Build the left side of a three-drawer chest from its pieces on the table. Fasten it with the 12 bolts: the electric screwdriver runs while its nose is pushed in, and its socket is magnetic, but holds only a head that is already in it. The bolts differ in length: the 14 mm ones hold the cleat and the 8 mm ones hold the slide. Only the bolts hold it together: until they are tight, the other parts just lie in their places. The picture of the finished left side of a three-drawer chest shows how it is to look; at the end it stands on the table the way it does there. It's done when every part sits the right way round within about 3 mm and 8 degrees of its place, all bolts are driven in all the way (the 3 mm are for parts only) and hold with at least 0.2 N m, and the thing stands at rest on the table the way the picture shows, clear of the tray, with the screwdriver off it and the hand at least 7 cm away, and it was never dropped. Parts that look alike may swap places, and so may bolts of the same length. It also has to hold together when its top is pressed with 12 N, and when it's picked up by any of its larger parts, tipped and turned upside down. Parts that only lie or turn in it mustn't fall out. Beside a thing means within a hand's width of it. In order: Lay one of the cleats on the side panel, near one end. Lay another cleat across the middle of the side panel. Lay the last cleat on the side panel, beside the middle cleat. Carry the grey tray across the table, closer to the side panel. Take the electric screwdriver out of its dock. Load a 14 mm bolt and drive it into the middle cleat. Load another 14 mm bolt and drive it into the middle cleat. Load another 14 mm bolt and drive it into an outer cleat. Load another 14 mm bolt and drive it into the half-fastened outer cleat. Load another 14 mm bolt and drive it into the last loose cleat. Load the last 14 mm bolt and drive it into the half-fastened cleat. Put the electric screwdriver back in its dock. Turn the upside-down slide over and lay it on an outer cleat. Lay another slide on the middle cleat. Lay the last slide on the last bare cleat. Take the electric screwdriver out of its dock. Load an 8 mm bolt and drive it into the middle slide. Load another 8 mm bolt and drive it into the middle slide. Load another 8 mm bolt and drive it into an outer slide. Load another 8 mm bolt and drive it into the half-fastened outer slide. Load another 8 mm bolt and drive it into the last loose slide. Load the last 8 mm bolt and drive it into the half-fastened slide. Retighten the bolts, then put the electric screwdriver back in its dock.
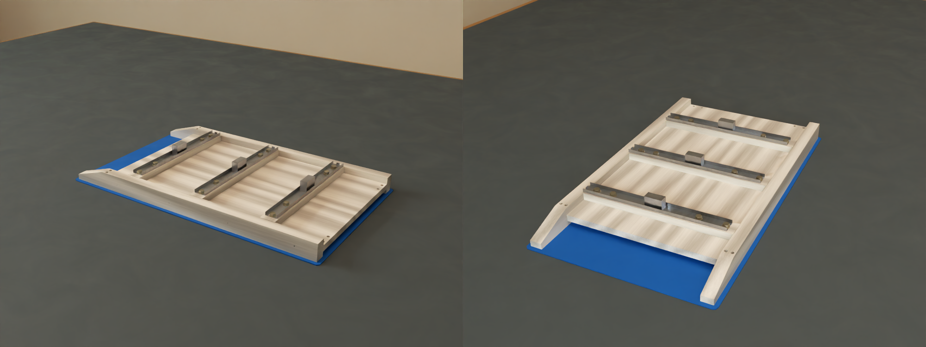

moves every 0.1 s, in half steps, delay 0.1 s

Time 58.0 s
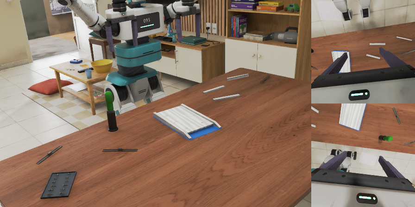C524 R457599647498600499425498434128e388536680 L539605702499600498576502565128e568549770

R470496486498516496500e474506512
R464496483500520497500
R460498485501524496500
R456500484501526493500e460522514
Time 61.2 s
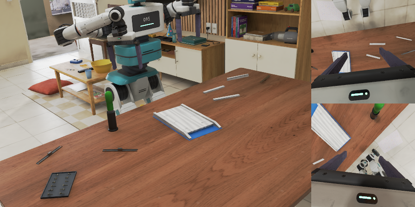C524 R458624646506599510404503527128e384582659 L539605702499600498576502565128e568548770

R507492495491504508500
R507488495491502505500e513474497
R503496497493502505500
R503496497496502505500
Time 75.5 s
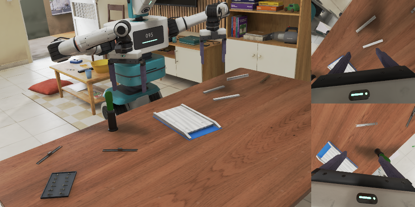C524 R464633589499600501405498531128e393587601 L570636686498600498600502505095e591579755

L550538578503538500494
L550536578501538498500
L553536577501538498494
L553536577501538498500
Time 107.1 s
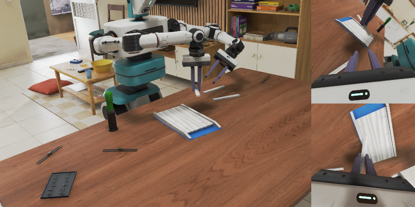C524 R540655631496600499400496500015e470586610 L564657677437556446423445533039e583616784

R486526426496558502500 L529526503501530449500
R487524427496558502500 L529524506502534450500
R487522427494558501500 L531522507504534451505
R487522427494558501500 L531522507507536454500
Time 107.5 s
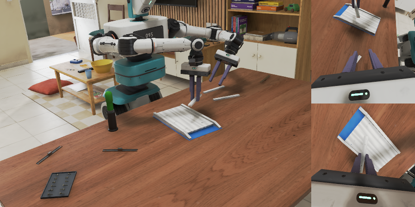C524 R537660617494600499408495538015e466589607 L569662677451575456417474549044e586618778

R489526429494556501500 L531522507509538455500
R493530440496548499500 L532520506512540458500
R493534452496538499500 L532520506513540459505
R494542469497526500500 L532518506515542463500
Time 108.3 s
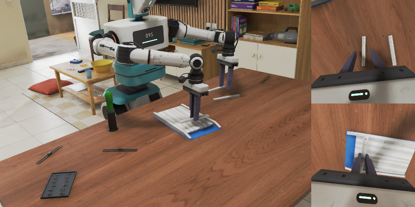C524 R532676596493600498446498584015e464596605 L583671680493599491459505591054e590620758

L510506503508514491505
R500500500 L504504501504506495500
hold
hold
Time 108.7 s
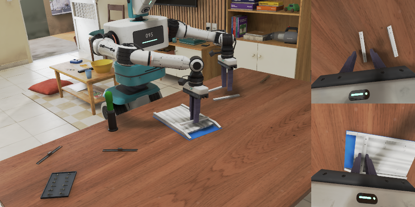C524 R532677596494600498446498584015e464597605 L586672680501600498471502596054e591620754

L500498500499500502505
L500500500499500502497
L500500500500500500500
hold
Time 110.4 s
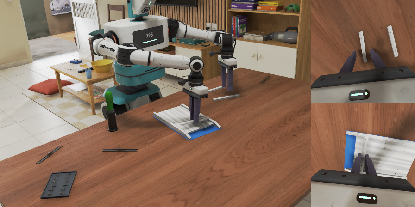C524 R532678596494600498446498584015e464597605 L586672680502600498471502596056e591620754

R504510501501500498500
R504506501
R502504501501500496500
R502506501502500494500e489496494
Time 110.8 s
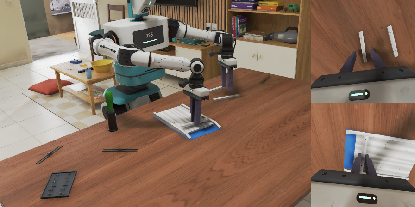C524 R533680596494600498446498584015e465599605 L586672680502600498471502596056e591620754

R502506501505500494500
R502506501505500494500
hold
R500504500501500498500
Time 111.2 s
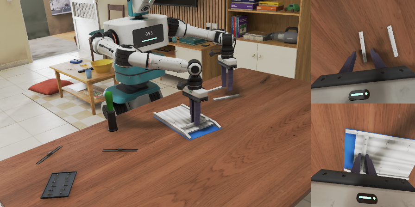C524 R533681596499600501446498584015e462599604 L586672680501600498471502596056e590619754

R500504500
R500506500
hold
R500502500
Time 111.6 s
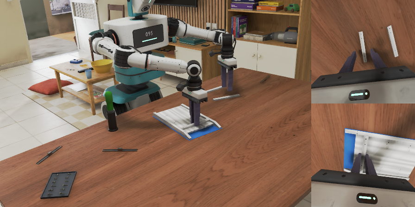C524 R533682596499600502446498584015e462599603 L586672680501600498471502596056e590619754

R499502502
hold
R500502500500500500500
R501502498
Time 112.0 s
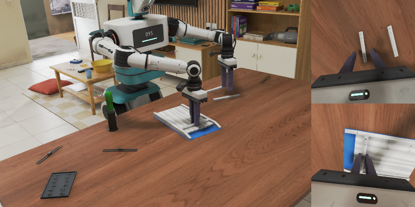C524 R533682596500600501446499584015e461599603 L586672680502600498471502596056e590619754

R501502496
hold
R500502500
R499502502
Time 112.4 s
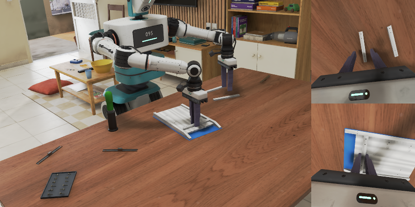C524 R533682596499600502446498584015e462600604 L586672680502600498471502596056e590619754

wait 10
R500500500
hold
R500500500500500500516
hold
hold
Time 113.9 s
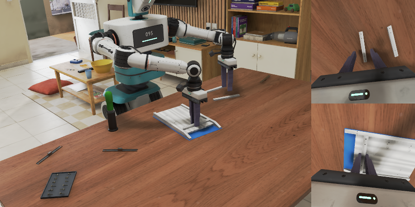C524 R533682596500600502446498584015e462599603 L586672680502600498471502596056e590619754

hold
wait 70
L500500500500500500493
R500492500 L500508500
R500482500 L497518500500500500477
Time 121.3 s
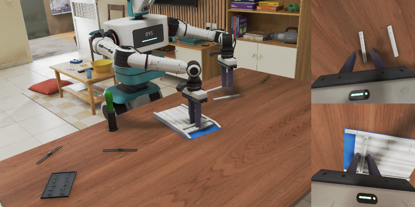C524 R533682596500600502446498584031e462599603 L586672680502600498471502596056e590619754

R496466499 L497532500
R488450498 L498544499500500500474
R463448498 L498542499
R433458496 L500532500
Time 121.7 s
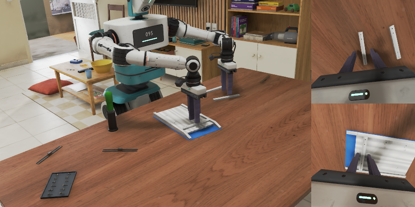C524 R532675596500600501446499584031e459596602 L586679680501600498471502596056e590621755

R414470494 L500524500
R407476493 L499520502
R406480495 L499514502
R404482496 L498504499
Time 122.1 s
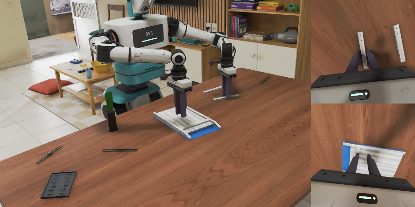C524 R515667594500600501446499584031e441591596 L586685680501600498471502596030e589623755

R403482495
R403482495
R403482495
R404482493
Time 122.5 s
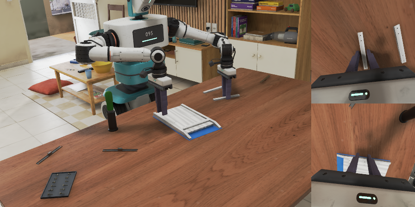C524 R494663594500600501446499584031e420589594 L586685680501600498471502596030e589624755

R404484493e409494519
R407484493
R419486495
R431488495
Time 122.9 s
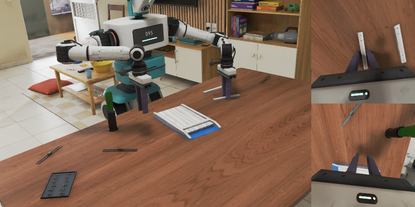C524 R473659592500600501446499584031e399588598 L586685680501600498471502596030e589623755

R451490496
R468494497
R486496499
hold
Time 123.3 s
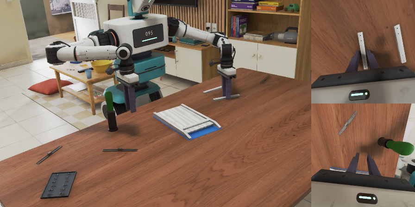C524 R462657591500600501446499584031e388590603 L585685680501600498471502596030e589623755

hold
hold
hold
hold
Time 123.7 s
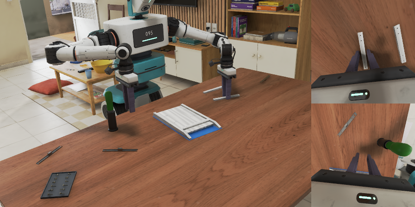C524 R461657591500600502446499584031e388590603 L586685680502600498471502596030e589623755

hold
L500500500500500500470
hold
hold
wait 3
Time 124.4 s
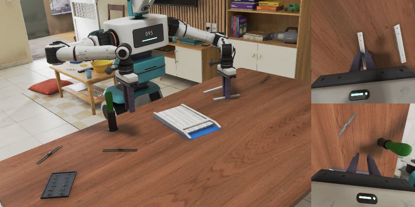C524 R461657591500600502446498584031e388590603 L585685680502600498471502596016e589623755

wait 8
L500498500
L502488501
L501472498
L496452492500498500500
L485442480
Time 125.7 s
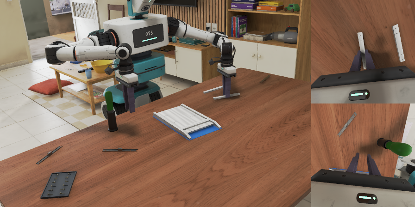C524 R461657591500600502446498584031e388590603 L586682680502600498471502596016e589622755

L462454461503496500500
L442472442503494500500e500498425
L432486431503492497500e498490415
L431490427500492497500e492486413
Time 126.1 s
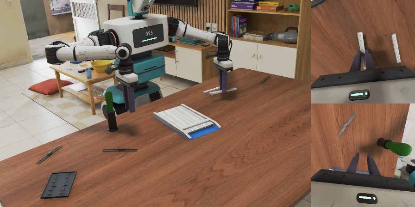C524 R461657591499600501446498584031e388590603 L578673672502600499468501595016e590621744

L431490427498492499500e486480413
L431490427500492500500
L431492427501492498500e470486410
L431492427500492497500e469474412
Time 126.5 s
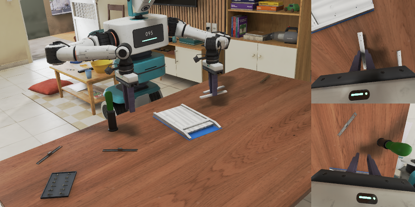C524 R461657591500600501446499584031e388590603 L565671658504600500463501593016e586618724

L431492427500492497500
L429494429498492499500
R500500500 L429494426498492499500e443488422
L430494424498492499500
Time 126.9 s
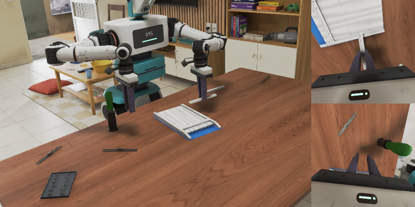C524 R461657591499600501446499584031e388591603 L547669640505600502456501590016e577614704

L429494426500494497500
L434498430500494497500
L441504436497494497500
L454514446497494497500
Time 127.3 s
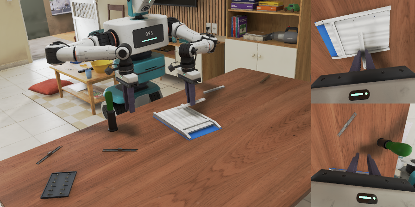C524 R461657591499600501446498584031e388590603 L531668624507600504451500587016e560611688

L473530467
L488540483
L498536493
L498526499
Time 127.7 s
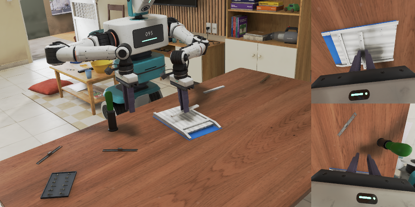C524 R461657591500600501446499584031e388590603 L524672616508600503449502586016e550612682

hold
hold
hold
hold
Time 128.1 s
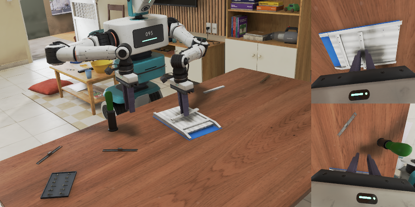C524 R461657591500600502446499584031e388590603 L524677616508600502449502586016e550614682

hold
hold
hold
L500502500
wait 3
L500504500
L497510500
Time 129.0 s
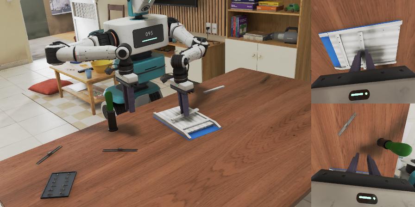C524 R461657591500600502446498584031e388590603 L524677616508600502449502586016e550614682

L496514499e500500500
L495510496499500502500
L495506496499500504500
L496506499498500506500
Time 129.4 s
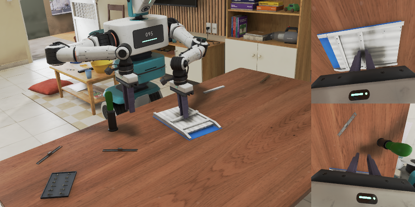C524 R461657591500600501446499584031e388591603 L523679615507600502449502586016e550614682

L496506499496500505500
L497506500496500505500
L497504500498500506500
L497504500498500506500
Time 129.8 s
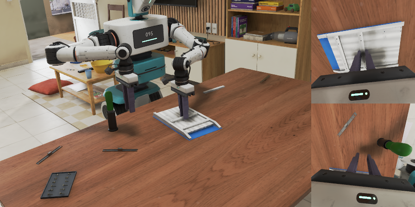C524 R461657591500600501446499584031e388591603 L523681615504600500449502586016e552616683

hold
L497504500
L497504500
L497506500
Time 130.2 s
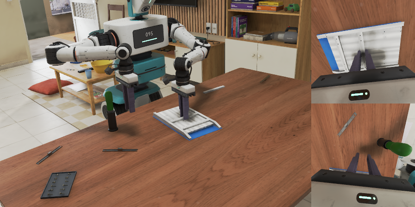C524 R461657591500600502446499584031e388591603 L523681615502600499448502586016e553617684

L497504500
L496502502
hold
L497504500
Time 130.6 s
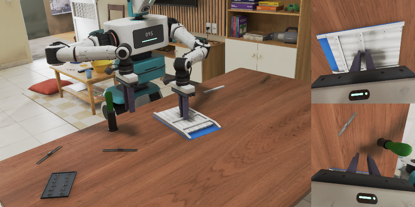C524 R461657591500600502446498584031e388591603 L523682615502600499449502586016e553617684

L500504497
L501504496
L500502497
L497502500
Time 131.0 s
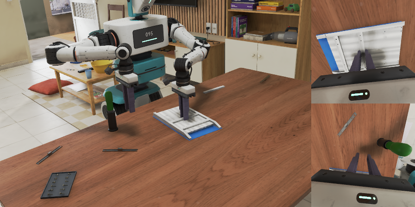C524 R461657592500600501446499584031e388591603 L523682615502600499449501586016e552617684

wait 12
L497500500
L498500499500500500516
hold
hold
hold
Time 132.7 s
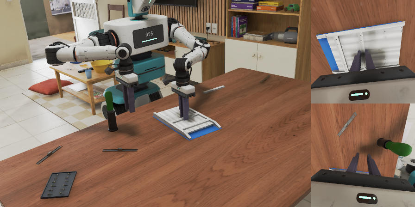C524 R461657591500600501446499584031e388591603 L523682615502600499449502586016e553617684

hold
L502500501
hold
hold
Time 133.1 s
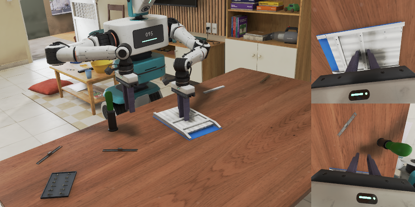C524 R461657591500600502446499584031e388591603 L523682615502600499449502586032e553617684

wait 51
L500494500
L500484500
L502468504500504500500
L507450511500510500500
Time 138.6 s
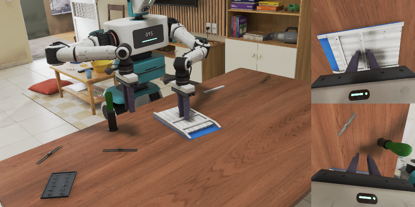C524 R461657591500600502446498584031e388591603 L523680615502600499449502586032e553616684

L515450526500524500506
L526468547500544500500
L533488564502556501505e563496547
L536496569502560501500
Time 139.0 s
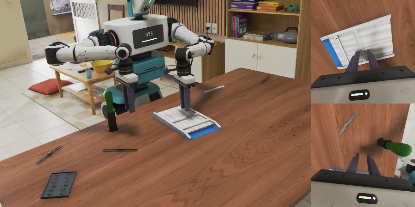C524 R461657591500600502446498584031e388591603 L526671621502600498466503594033e560613688

L536498569502562501500
L535502568503562500500
L535502568503562500500
L534504569502562501503
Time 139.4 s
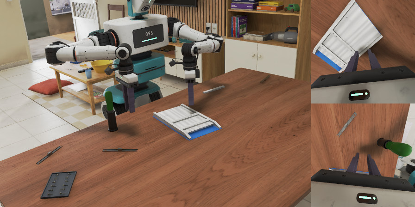C524 R461657591500600502446498584031e388590603 L535670636501600497512503599037e573614700

L535504568500562500505
L536502566501562498500e540490562
L535502568503562500507
L534502569503560500500
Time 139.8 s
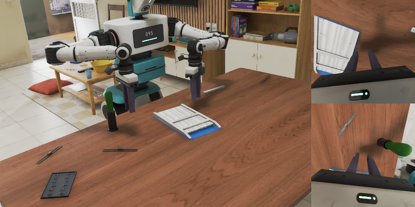C524 R461657591500600502446498584031e388590603 L542671651500600497557503582042e583613714

L534502569503560500500
L535502568503562500500
L533502566502562501503
L533502566500562500500
